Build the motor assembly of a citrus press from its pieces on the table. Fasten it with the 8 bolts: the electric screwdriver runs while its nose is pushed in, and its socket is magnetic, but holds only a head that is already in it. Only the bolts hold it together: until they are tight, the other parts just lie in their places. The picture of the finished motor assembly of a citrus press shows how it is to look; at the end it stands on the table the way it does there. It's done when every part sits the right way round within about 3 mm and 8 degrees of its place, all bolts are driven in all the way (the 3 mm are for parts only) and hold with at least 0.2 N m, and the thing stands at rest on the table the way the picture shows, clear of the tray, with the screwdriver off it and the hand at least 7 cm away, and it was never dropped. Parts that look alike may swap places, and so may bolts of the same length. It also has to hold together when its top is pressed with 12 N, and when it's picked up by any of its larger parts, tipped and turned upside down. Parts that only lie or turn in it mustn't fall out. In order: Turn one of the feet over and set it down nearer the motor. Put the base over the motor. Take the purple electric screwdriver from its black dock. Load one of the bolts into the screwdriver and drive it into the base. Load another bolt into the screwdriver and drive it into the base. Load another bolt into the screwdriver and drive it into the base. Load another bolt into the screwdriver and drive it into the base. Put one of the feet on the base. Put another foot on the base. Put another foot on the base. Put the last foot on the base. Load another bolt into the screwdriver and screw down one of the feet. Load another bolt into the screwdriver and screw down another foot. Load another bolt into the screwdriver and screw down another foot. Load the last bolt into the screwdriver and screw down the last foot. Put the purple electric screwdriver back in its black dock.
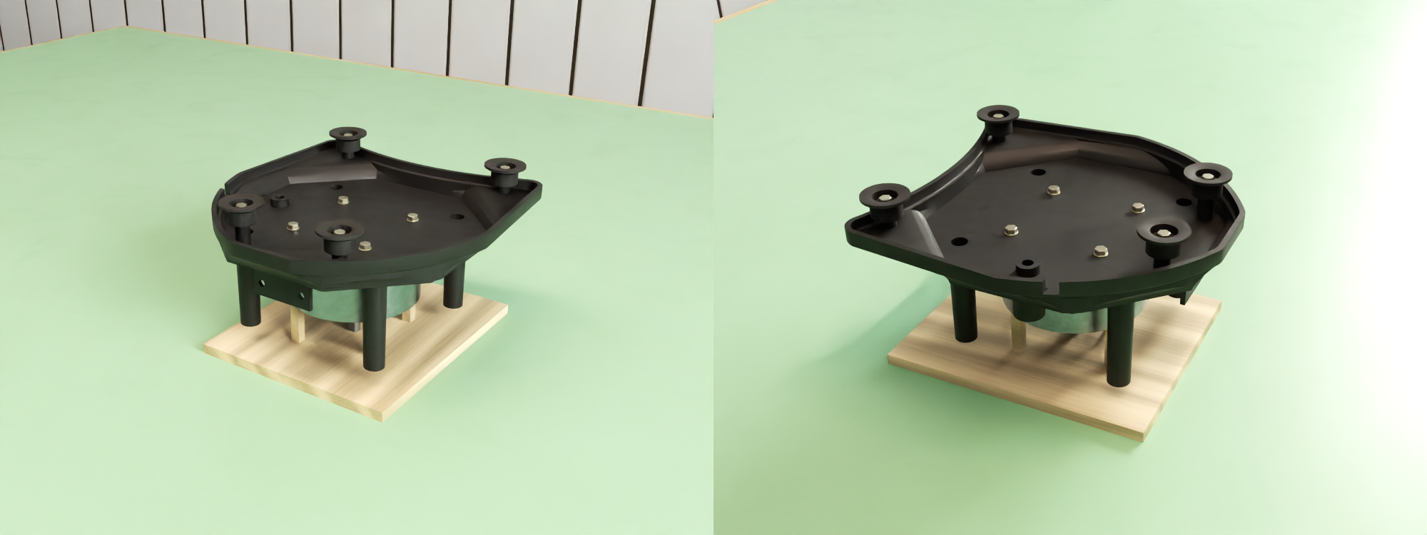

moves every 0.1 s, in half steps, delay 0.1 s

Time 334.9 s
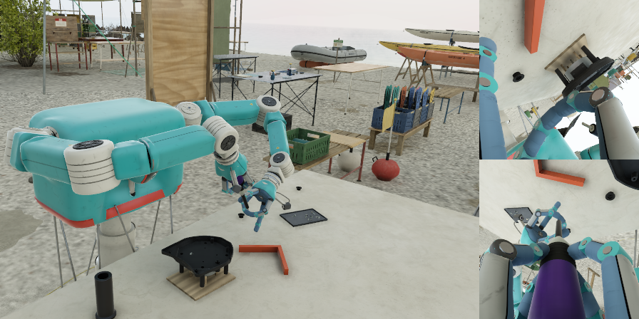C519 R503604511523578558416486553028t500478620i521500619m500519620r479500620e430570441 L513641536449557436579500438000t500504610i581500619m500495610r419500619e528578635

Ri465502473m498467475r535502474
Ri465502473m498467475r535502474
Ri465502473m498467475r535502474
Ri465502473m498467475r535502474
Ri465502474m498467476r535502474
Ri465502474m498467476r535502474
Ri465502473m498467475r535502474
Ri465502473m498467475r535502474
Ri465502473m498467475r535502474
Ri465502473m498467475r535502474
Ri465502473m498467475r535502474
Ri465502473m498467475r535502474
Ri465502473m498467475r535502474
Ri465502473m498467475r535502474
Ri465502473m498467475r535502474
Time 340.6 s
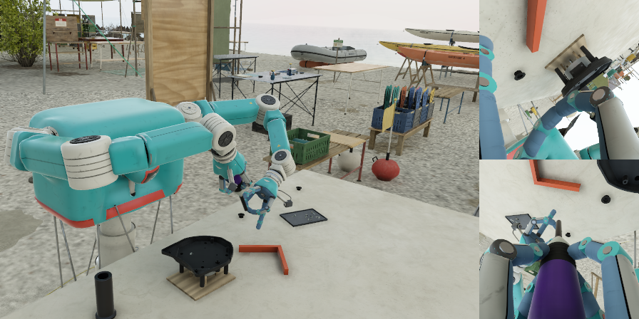C519 R500603507524583550423485562028t500478620i521500619m500519620r479500620e427562440 L516639540451559435582504442000t500506610i588500615m500495610r413500615e526575639

R448476441463550535500i465501473m498467475r535501474 L546506559548446527500r493500495
R445480438461552535500i465501473m498467475r535501474 L545512557553442528500i502500498
R444488436461552535500i465501473m498467475r535501474 L543512556555442529500i502500498r498500498
R450500442464548532500i465501473m498467475r535501474 L543512556555440529500t500503500m500496500
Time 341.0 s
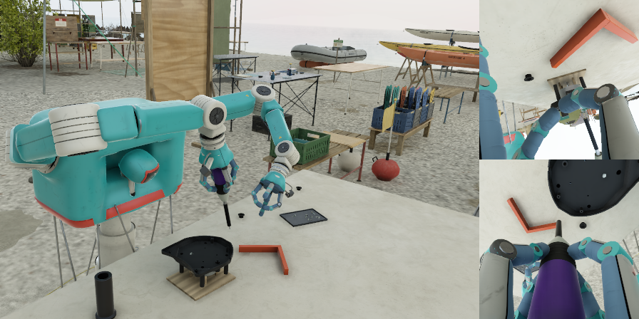C519 R489600493513598517454491589028t500478620i521500619m500519620r479500620e423547443 L526641552463573443592535485004t500509611i591500613m500492611r404500609e523567643

R465520461476532522500i465501474m498467475r535501474 L546514559553438528500
R478534477487516512500i465501474m498467475r535501474 L548514560550434524500r498500498
R488536487i465501474m498467475r535501474 L548514558546430519500
R494528494i465501474m498467475r535501474 L545512555542426514500
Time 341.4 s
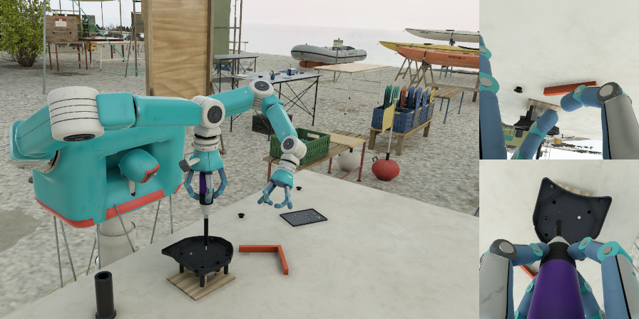C519 R482607485501600500474500597028t500478620i520500619m500519620r479500620e423546443 L538646566472587459573547549010t500512611i590500614m500488611r406500610e521564644

R497516499i465501474m498467475r535501474 L545510555539424511500
R496506501i465501474m498467475r535501474 L545510555536424508500
Ri465501474m498467475r535501474 L545510555537424505500e497488497
R498496501i465501474m498467475r535501474 L545512555537422505500
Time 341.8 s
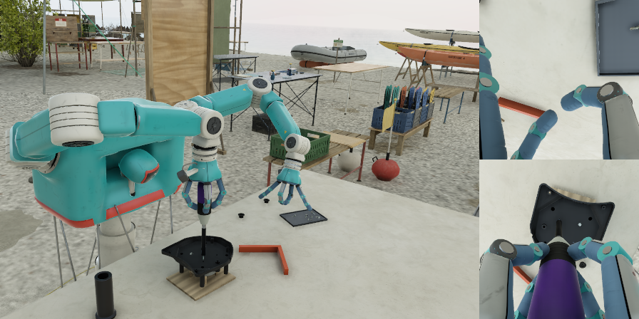C519 R482610485501600500474500597028t500478620i520500619m500519620r479500620e423548442 L547649577484594471536533587011t500512611i590500614m500488611r406500610e520562645

Ri465501474m498467475r535501474 L543520551535420506500
Ri465501474m498467475r535501474 L541530550532420503500
Ri465501474m498467475r535501474 L535538544529424497500
Ri466501474m498467475r535501474 L524540530524434495500e520500469
